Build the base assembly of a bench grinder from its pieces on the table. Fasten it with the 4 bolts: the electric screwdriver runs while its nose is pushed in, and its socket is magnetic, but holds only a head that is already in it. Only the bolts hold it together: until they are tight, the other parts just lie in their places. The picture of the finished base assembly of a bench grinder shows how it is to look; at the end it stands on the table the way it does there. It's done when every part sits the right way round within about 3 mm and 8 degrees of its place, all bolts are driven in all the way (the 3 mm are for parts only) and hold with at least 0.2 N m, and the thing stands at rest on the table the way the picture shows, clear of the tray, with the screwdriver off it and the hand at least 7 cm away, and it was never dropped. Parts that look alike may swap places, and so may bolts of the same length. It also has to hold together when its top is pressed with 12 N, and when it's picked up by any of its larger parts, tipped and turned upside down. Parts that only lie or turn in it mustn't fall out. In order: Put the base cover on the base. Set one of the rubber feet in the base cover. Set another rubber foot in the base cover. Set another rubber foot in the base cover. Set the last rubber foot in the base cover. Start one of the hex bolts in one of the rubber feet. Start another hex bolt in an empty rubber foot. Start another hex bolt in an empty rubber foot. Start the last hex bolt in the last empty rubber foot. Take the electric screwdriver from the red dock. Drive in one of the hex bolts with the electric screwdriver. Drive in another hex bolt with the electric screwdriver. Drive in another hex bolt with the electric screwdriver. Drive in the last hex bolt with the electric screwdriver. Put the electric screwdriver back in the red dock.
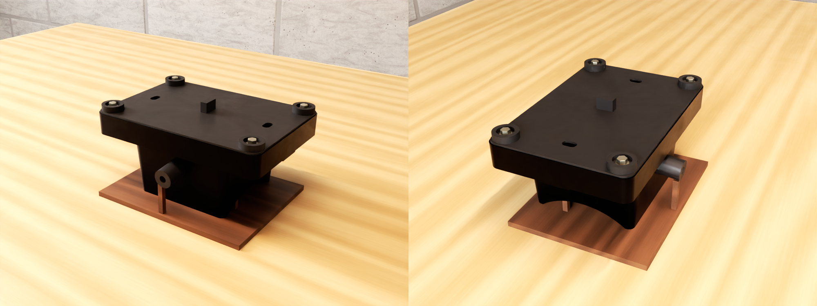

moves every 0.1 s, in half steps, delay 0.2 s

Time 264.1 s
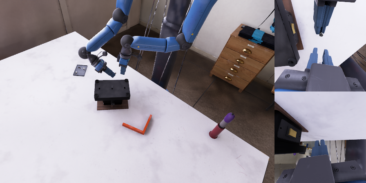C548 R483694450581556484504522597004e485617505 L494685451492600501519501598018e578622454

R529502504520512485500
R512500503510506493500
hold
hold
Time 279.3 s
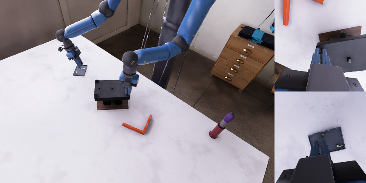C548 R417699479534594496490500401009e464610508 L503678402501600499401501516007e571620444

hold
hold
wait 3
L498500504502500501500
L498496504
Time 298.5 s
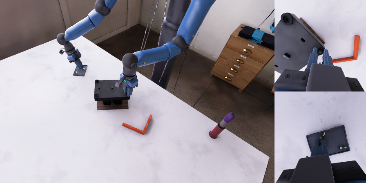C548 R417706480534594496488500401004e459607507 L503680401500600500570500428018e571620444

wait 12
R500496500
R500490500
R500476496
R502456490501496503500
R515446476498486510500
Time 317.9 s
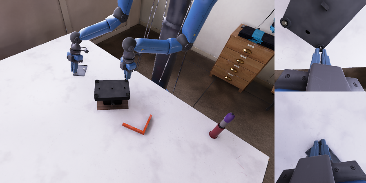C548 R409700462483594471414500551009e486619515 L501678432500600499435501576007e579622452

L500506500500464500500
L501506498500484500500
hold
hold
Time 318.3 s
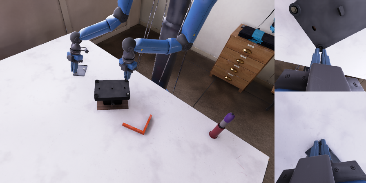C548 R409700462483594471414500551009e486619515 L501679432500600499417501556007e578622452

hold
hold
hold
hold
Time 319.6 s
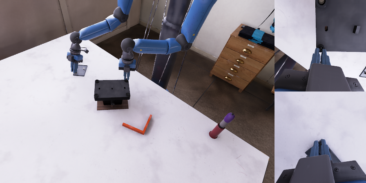C548 R409700462483594471414500551009e486619515 L500679432501600500400501494008e577622452

L496502498499442502500
L498504499500442500500
L498504499500442500500
L496504498500444500500
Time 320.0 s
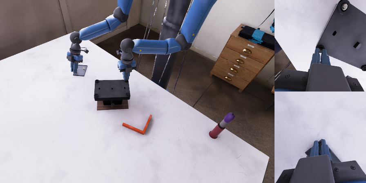C548 R409700462483594471414500551009e486619515 L499680432500600500413500451008e576621452

L498504499500444500500
L498504499500442500500
L497504497502442501500
L499504497502442501500
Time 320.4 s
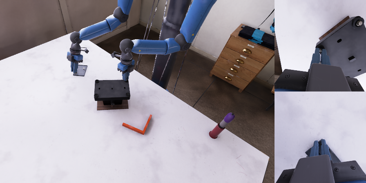C548 R409700462483594471414500551009e486619515 L498680431501600499442500419007e575621451

L500504496499442502500
L500504496500444500500
L502504496500444500500
L501504498500460500500
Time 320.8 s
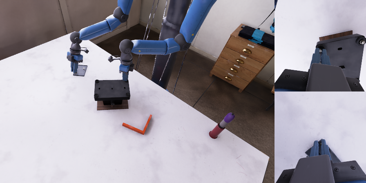C548 R409700462483594471414500551009e486619515 L498680430500600500483500401007e575621451

L500504500500484500500
hold
hold
hold
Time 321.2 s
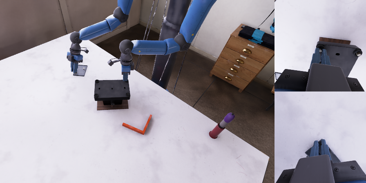C548 R409700462483594471414500551009e486619515 L498680430500600500507500400008e575621451

L502504501500514500500
L501504503500552500500
L502504505500588500500
L504504506500602500500
L505504504500604500500
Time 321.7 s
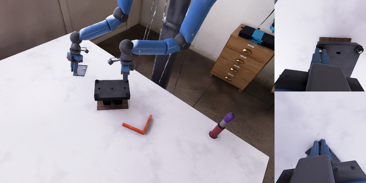C548 R409700462483594471414500551009e486619515 L498680430501600500481500402008e575621451

L505504504500604500500
L505504504500604500500
L507504503500606500500
L508504501501606498500
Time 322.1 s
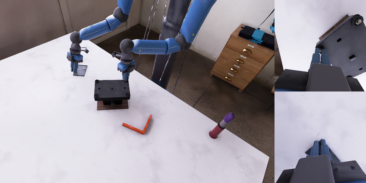C548 R409700462483594471414500551009e486619515 L498680431500600499417500444007e576621452

L506504501501604498500
L507504499501604498500
L508504497500604500500
L506504496500604500500
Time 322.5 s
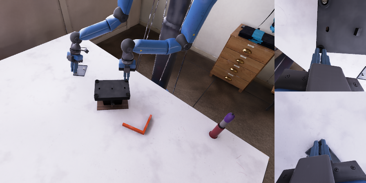C548 R409700462483594471414500551009e486619515 L500680432500600499402501519007e578622452

L504504495500604500500
L504504495500604500500
L503504493500606500500
L501504492498606499500
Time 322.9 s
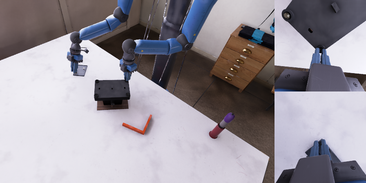C548 R409700462483594471414500551009e486619515 L501680431500600499435500576007e578622452

L499504493498604499500
L499504493498604499500
L496504494500604500500
L496504494500604500500
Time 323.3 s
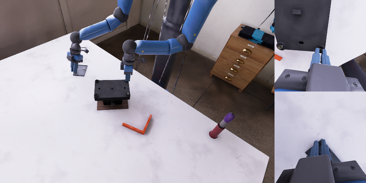C548 R409700462483594471414500551009e486619515 L502680430500600499518501598008e578622452

L495504496500604500500
L495504498500604500500
L495504498499606502500
L494502499499604502500
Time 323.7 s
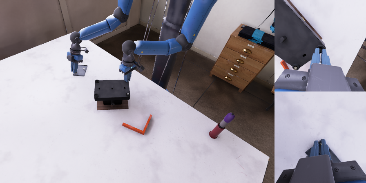C548 R409700462483594471414500551009e486619515 L501680428500600500576500565007e577622451

L494502499500604500500
L493502501500606500500
L494502504500604500500
L494502504500602500500
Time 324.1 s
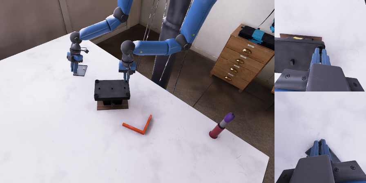C548 R409700462483594471414500551009e486619515 L500680428500600500600500492007e576621451

L496502505502604501500
L496502505502592501500
L498502504500550500500
L499500502500516500515
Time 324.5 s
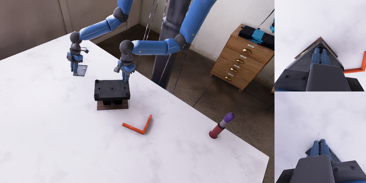C548 R409700462483594471414500551009e486619515 L498680428500600500565500424008e575621451

L500500500500502500508
hold
hold
hold
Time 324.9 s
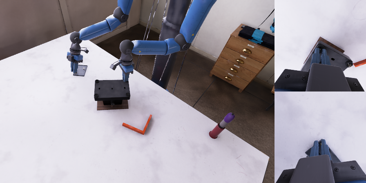C548 R409700462483594471414500551009e486619515 L498680429500600500546500411007e575621451

hold
L500500500500488500500
L503500499500452500500
L504500495500418500500
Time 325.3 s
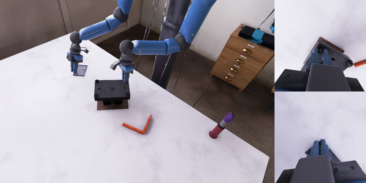C548 R409700462483594471414500551009e486619515 L498680429500600500548500412015e575621451

L504500495500404500500
L505500498500402500500
L507500499500402500500
L507500499500402500500
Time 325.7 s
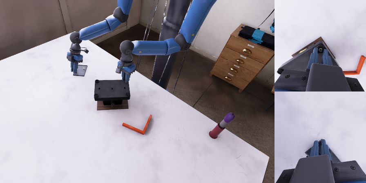C548 R409700462483594471414500551009e486619515 L499680428500600500590500456015e576621451

L506498501500404500500
L505498502500404500500
L505500504500402500500
L505500504500402500500
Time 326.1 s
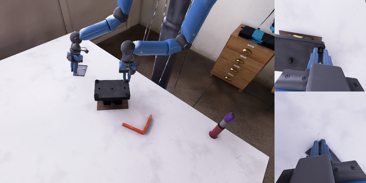C548 R409700462483594471414500551009e486619515 L500680428500600499598500519015e577621451

L503498503500402500500
L503498503500402500500
L504500506500404500500
L504502506500416500484
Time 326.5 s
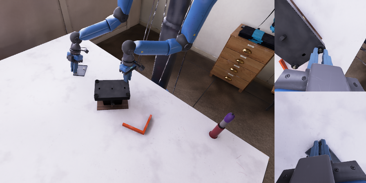C548 R409700462483594471414500551009e486619515 L501680429500600499551501586015e578622452

L501500503500452500500
hold
hold
hold
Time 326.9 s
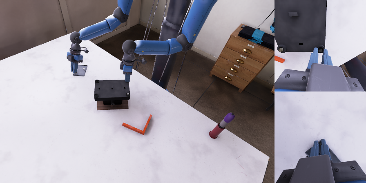C548 R409700462483594471414500551009e486619515 L502680430500600499505501600015e578622452

hold
L500500500500512500500
L501502498500550500500
L500504496500584500500
